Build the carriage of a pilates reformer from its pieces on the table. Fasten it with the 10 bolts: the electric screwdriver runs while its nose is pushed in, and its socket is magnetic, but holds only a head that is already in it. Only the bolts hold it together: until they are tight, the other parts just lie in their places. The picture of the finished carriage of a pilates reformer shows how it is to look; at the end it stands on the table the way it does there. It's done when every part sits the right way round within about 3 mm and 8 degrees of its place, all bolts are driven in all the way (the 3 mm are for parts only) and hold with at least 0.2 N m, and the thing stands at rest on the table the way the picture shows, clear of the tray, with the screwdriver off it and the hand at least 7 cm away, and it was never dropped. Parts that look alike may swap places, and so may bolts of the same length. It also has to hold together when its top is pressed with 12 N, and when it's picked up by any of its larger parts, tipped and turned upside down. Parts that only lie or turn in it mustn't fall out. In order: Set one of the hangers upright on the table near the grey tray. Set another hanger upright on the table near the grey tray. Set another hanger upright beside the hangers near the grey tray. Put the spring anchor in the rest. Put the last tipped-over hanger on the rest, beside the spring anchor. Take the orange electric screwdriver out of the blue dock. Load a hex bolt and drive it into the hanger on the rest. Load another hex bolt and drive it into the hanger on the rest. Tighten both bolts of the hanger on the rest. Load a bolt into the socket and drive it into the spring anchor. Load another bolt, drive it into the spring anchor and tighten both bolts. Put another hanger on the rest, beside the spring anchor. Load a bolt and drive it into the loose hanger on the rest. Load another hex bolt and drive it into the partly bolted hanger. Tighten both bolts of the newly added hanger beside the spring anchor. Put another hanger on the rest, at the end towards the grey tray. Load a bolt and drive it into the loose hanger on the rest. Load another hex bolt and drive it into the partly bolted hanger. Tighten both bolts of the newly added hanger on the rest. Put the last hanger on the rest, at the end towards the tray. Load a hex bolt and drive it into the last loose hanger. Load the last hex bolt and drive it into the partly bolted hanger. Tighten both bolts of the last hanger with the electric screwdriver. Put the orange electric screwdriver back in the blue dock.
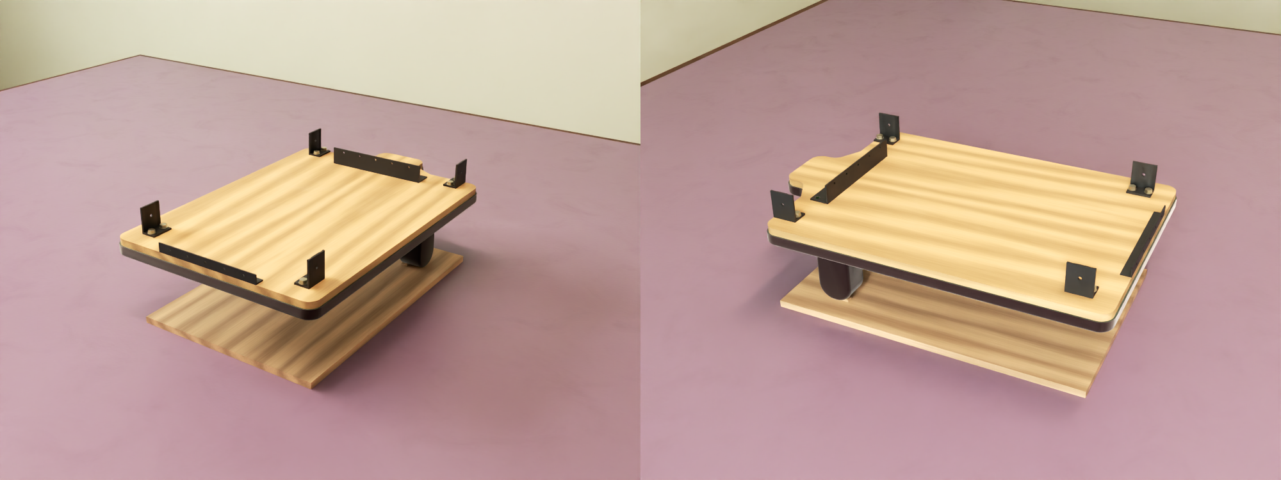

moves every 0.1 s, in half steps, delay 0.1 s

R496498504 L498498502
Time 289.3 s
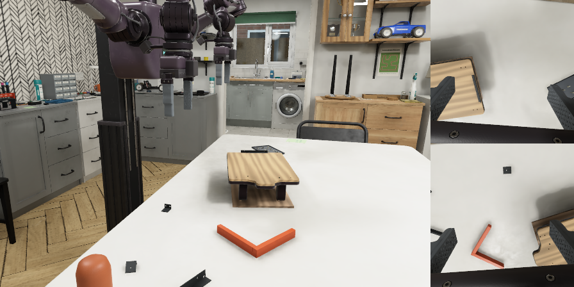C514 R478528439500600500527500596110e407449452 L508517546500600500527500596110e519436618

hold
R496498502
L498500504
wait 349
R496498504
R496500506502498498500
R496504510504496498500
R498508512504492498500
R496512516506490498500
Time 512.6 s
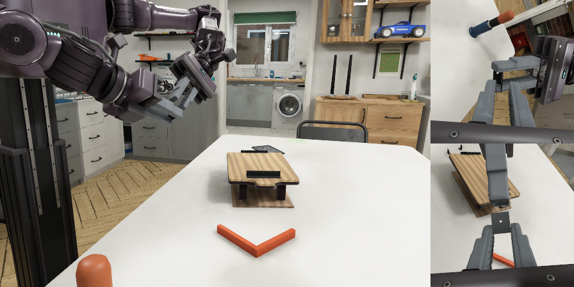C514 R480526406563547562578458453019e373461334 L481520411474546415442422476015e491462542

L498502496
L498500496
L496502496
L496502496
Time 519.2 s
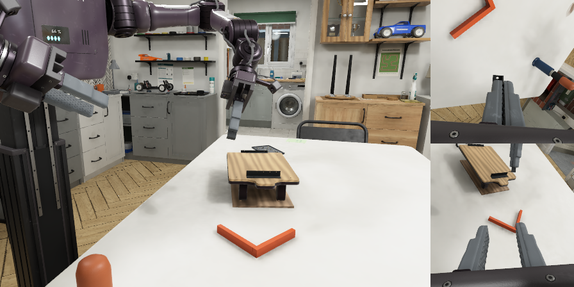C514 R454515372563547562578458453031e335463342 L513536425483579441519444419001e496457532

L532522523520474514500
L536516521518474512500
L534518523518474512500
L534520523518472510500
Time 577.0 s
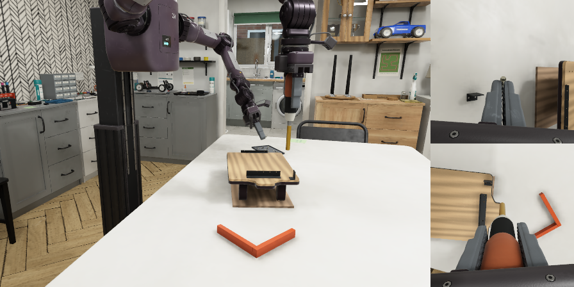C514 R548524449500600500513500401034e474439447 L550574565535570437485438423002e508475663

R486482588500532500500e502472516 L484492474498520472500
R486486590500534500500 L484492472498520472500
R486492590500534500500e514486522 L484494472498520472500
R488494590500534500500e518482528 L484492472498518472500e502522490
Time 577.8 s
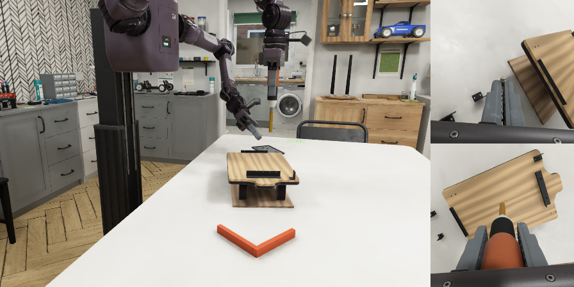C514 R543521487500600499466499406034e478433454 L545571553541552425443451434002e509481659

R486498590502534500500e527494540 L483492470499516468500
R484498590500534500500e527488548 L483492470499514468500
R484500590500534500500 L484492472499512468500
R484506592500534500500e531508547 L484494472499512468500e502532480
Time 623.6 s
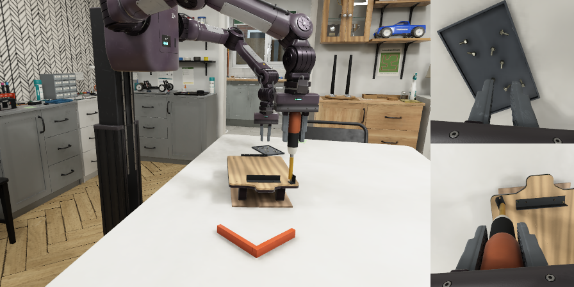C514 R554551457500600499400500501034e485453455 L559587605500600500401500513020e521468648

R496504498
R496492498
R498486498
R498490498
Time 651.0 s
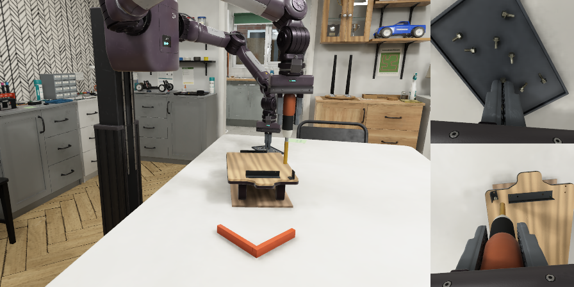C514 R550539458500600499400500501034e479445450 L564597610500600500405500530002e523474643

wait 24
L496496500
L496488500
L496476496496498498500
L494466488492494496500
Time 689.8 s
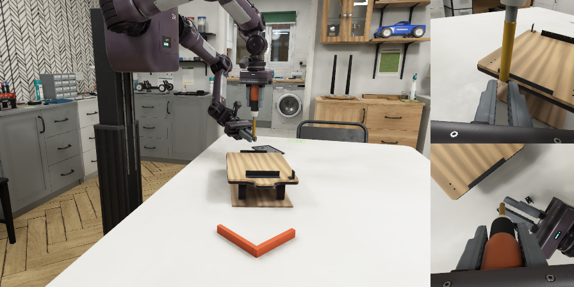C514 R537538537500600499415500553034e496443481 L537569538547524415412500452012e506500650

R498492492 L484496520e498490510
R500486476500496500500 L479492532
R501480458500490500500 L477490542502500500508
R505478440500488500500 L479494548508502500500
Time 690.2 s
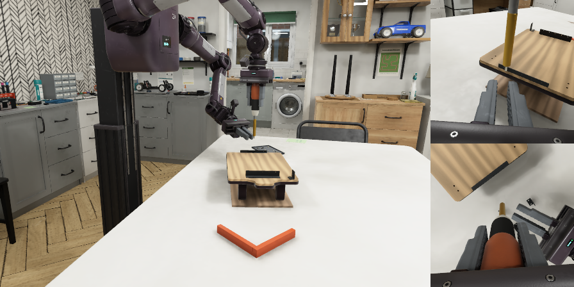C514 R537536534499600499414500551034e495442480 L534568544547524415412500452012e505498654

R509478426500486498500e477480460 L489496550514502500500
R511484416500484500500 L503500548520502502500
R512488412500484500500 L515504546526504502500
R512490410500484500500 L523506544530506501500
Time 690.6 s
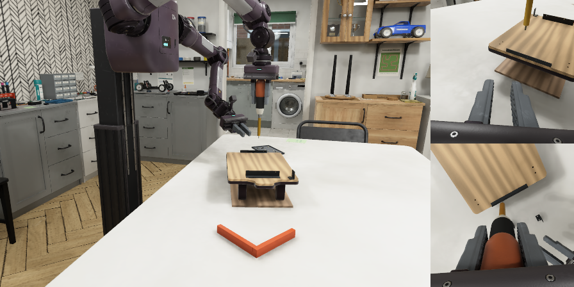C514 R540532518500600499409500541034e490438470 L533568555545535418412505453020e502490662

R510492410500484500500e475488462 L525508544534508503500
R508496410500484500500 L523510544534508503500
R508500410498484498500 L523510544534508503500
R510504412498484498500 L523510546534508505500
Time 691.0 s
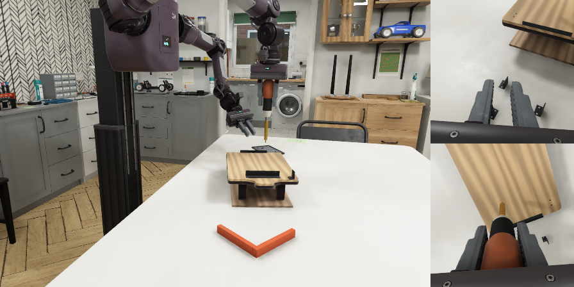C514 R543532495500600499404500528034e483436459 L539570566539558428409515462020e499477669

R512504412500484500500 L525508546532510505500
R512504412500484500500e488500486 L525510546532510505500
R512506412500484500500 L527512546532510505500
R510508414500484500500e494520482 L523512546532512507500e520482490
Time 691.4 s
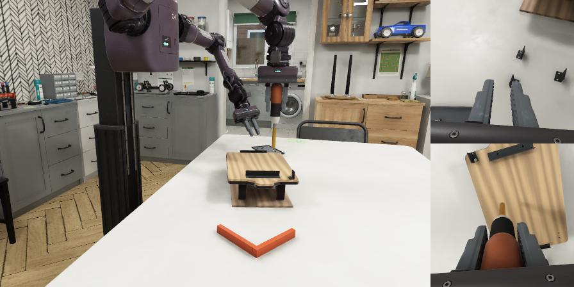C514 R547534476500600499401500515034e480436455 L545573576532575442406519473020e499472670

R509510416500484498500 L521512546532512507500
R507512422500484498500e498530484 L523512544532512507500
R505512434500488500500 L523512544532512509500
R503512452498492500500 L521512546530514509500
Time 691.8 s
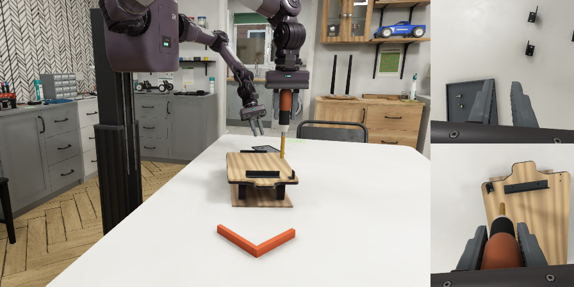C514 R549537461500600499400500505034e478440451 L550576585523587457403518485020e502470669

R501508470498494500500 L521514548530514509500
R500502488 L521516550530514509500
L521518546530514511500
L517522542530514513500
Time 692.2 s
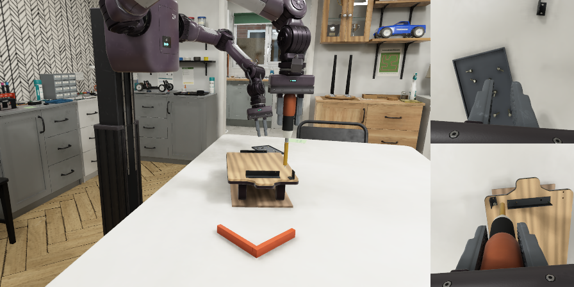C514 R550538455500600499400500502034e479443451 L556580597511597479401511501020e511469661

L517524536528514512500
L513524530524512510500
L508522524520510508500e537502449
L504516516514508506500
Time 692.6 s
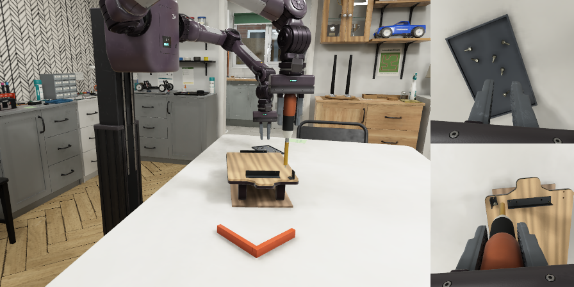C514 R550539455500600499400500502034e479443451 L559585603503600494401503510020e517469653

L504508508508504504500
R496496500 L498502504
hold
hold
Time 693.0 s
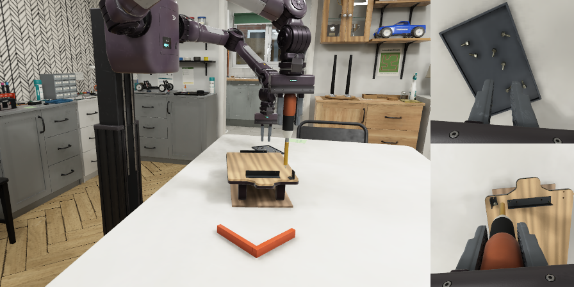C514 R550538455500600499400500502034e478443451 L560587605500600500401500513020e521469648

hold
hold
hold
R496496500
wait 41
R498498500
R504502498
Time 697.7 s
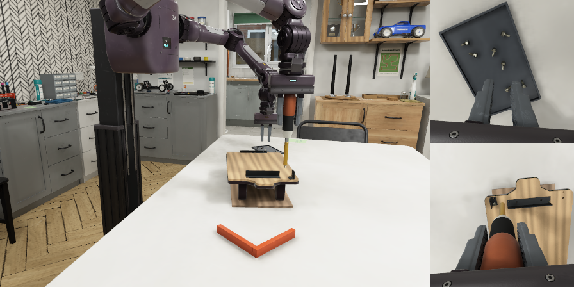C514 R550539455500600499400500502034e479443451 L560587605500600500401500513020e521469648

R510506496
R516510494500498498500
R518514496e524528516
R510514498500500500500
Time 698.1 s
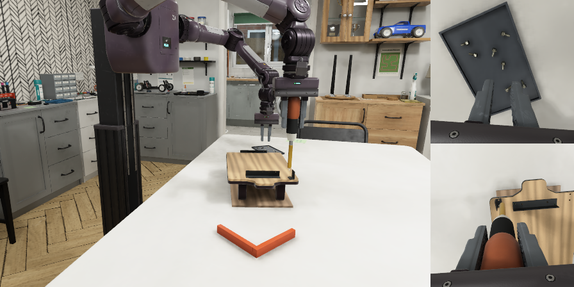C514 R553541454500600499400500501034e482446453 L560587605500600500401500513020e521469648

R502514500
R498512500
R496508500
R496504500 L498498500
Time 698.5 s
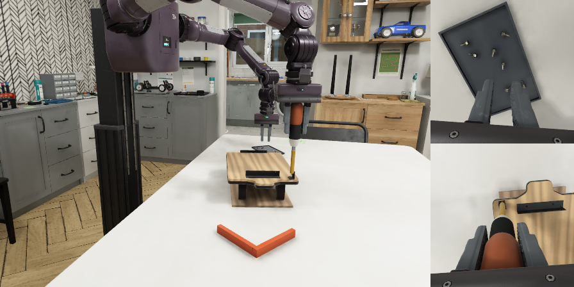C514 R554545454500600499400500501034e483449453 L560587605500600500401500513020e521469648

hold
hold
R496498500
hold
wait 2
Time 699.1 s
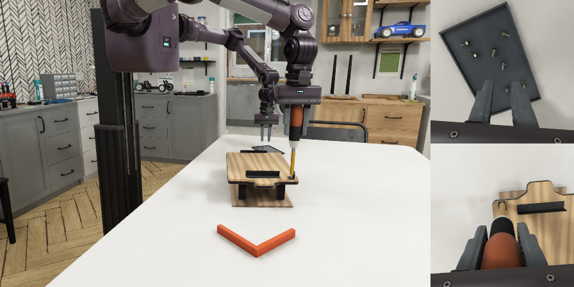C514 R554545454500600499400500501034e483449453 L560587605500600500401500513020e521469648

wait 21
R498498500
R498500500
R496502500
R496502500
R496500500
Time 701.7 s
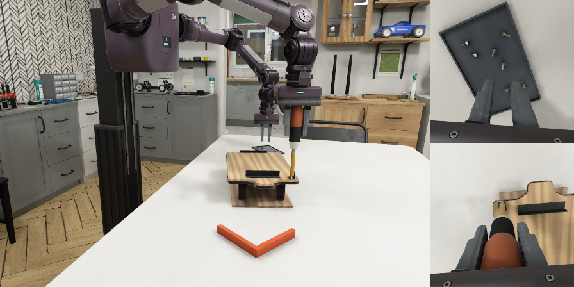C514 R554546454500600499400500501034e483450453 L560587605500600500401500513020e521469648

hold
hold
hold
hold
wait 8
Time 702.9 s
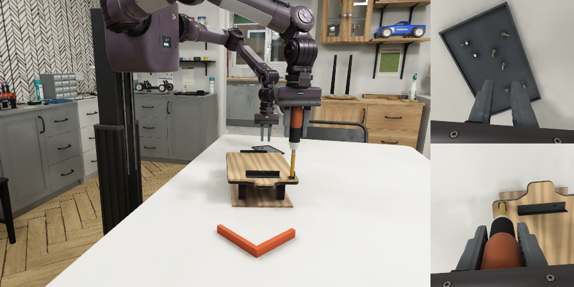C514 R554546454500600499400500501034e483450453 L560587605500600500401500513020e521469648

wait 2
R494498500
hold
R494498500
R496498500
hold
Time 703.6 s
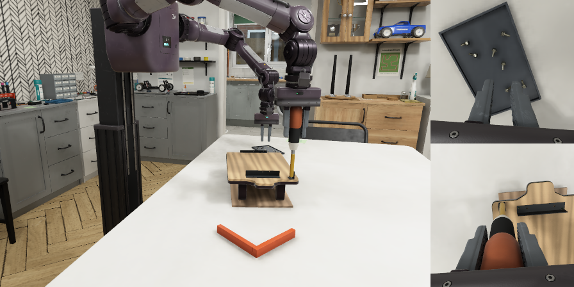C514 R554547454500600499400500501034e483450453 L560587605500600500401500513020e521469648

hold
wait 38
R496498500
R496500500
R496502500
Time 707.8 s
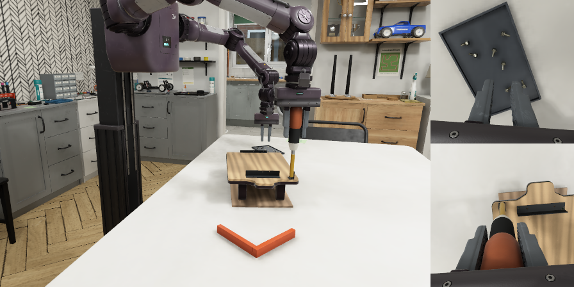C514 R554547454500600499400500501034e483450453 L560587605500600500401500513020e521469648

hold
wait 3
R496498500
hold
hold
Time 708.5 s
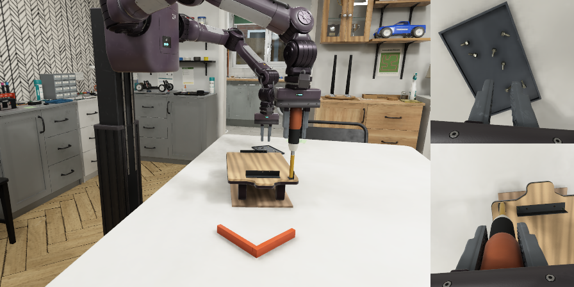C514 R554547454500600499400500501034e483450453 L560587605500600500401500513020e521469648

hold
hold
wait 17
R496500500
hold
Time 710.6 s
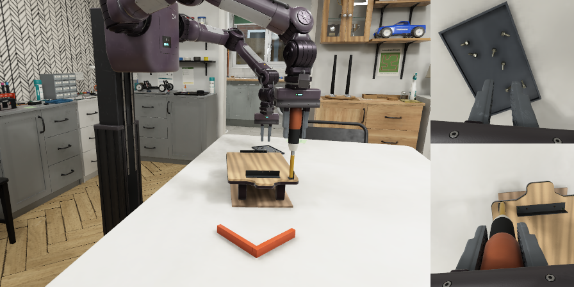C514 R554547454500600499400500501034e483450453 L560587605500600500401500513020e521469648

R496504500
R496508500
R496510500
R496512500
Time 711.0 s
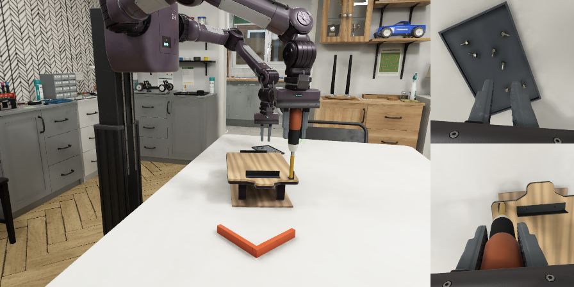C514 R554548454500600499400500501034e483450453 L560587605500600500401500513020e521469648

R496512500
R496512500
R496512500502488500500
R496510498502462500500e506514504
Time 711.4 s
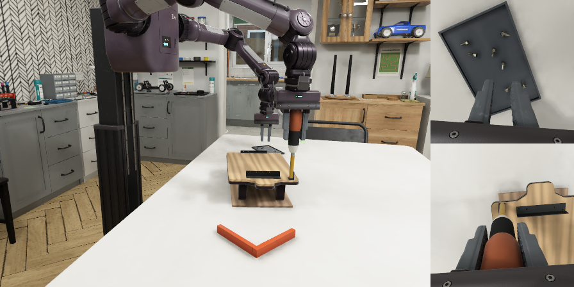C514 R554549454500600499400500498034e484451454 L560587605500600500401500513020e521469648

R496510498500440500500
R496510500500432500500e504514504
R496510500500430500500
R496510500502430500500e504510502
